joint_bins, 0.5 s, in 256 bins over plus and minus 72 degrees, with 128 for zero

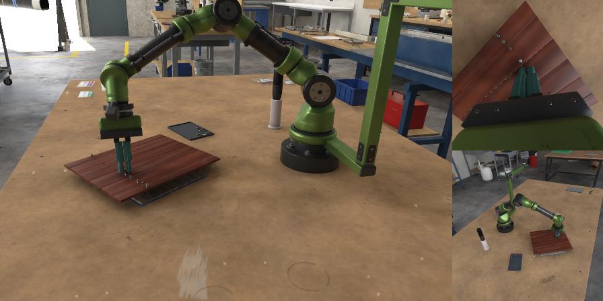R joints 18 50 29 76 -26 69 73, 516 57 55, -2 28 -96, 100 7 0, 6. Camera 472 911 459, -22 -89 -40, -97 23 2

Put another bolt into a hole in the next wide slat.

127 128 128 128 128 127 129 0
